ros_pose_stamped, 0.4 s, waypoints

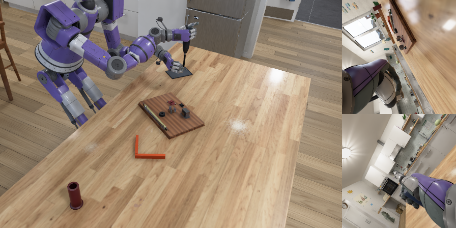R 580 268 1109, 35 94 7, 94 -35 4, 0, tips 66 95 80, 21 38 78, 5 36 76, -11 34 74. L 569 211 879, 94 28 -19, -29 96 -2, 0, tips 18 -39 106, 20 -51 108, 7 -45 63, -11 -43 56. Base. Camera 1054 -1205 1717, -28 74 -62, 91 41 8
right_pose: {position: {x: 0.5804, y: 0.2677, z: 1.1089}, orientation: {x: -0.550, y: -0.401, z: -0.610, w: 0.406}}
right_gripper: {position: 0.0000}
right_thumb: {thumb_x: 0.0658, thumb_y: 0.0950, thumb_z: 0.0800}
right_index: {index_x: 0.0215, index_y: 0.0385, index_z: 0.0783}
right_middle: {middle_x: 0.0049, middle_y: 0.0361, middle_z: 0.0760}
right_ring: {ring_x: -0.0113, ring_y: 0.0342, ring_z: 0.0740}
left_pose: {position: {x: 0.5695, y: 0.2113, z: 0.8791}, orientation: {x: -0.121, y: 0.761, z: 0.086, w: 0.631}}
left_gripper: {position: 0.0000}
left_thumb: {thumb_x: 0.0182, thumb_y: -0.0387, thumb_z: 0.1060}
left_index: {index_x: 0.0200, index_y: -0.0513, index_z: 0.1076}
left_middle: {middle_x: 0.0067, middle_y: -0.0447, middle_z: 0.0626}
left_ring: {ring_x: -0.0107, ring_y: -0.0428, ring_z: 0.0556}
base: {forward: 0.0000, left: 0.0000, turn_left: 0.000}

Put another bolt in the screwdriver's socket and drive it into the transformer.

right_pose: {position: {x: 0.5802, y: 0.2675, z: 1.1099}, orientation: {x: -0.552, y: -0.402, z: -0.609, w: 0.404}}
right_thumb: {thumb_x: 0.0642, thumb_y: 0.0953, thumb_z: 0.0801}
right_index: {index_x: 0.0218, index_y: 0.0396, index_z: 0.0714}
right_middle: {middle_x: 0.0056, middle_y: 0.0381, middle_z: 0.0690}
right_ring: {ring_x: -0.0115, ring_y: 0.0354, ring_z: 0.0692}
left_pose: {position: {x: 0.5695, y: 0.2112, z: 0.8829}, orientation: {x: -0.124, y: 0.761, z: 0.088, w: 0.631}}
left_thumb: {thumb_x: 0.0190, thumb_y: -0.0428, thumb_z: 0.1040}
left_index: {index_x: 0.0201, index_y: -0.0472, index_z: 0.1056}
left_middle: {middle_x: 0.0067, middle_y: -0.0448, middle_z: 0.0626}
left_ring: {ring_x: -0.0107, ring_y: -0.0428, ring_z: 0.0555}
base: {forward: -0.0001, left: -0.0001, turn_left: 0.000}
